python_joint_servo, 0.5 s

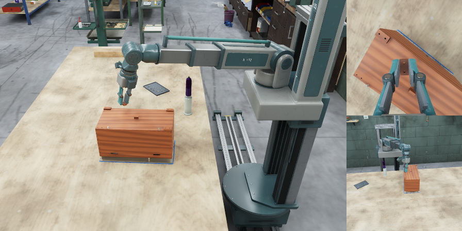R joints -21 99 115 115 -9 -89 -105, 739 220 225, 24 -8 -97, -80 -58 -15, 16. Torso joints 605. Base. Camera 527 1374 899, 0 -84 -55, -100 0 0
arm.servo_j([-0.359, 1.732, 0.115, 0.115, -0.160, -1.548, -1.834])
arm.gripper.move(0.016)
torso.move(0.605)
base.move(0.000, 0.000, 0.000)

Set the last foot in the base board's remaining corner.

arm.servo_j([-0.442, 1.710, 0.153, 0.153, -0.167, -1.446, -2.432])
arm.gripper.move(0.000)
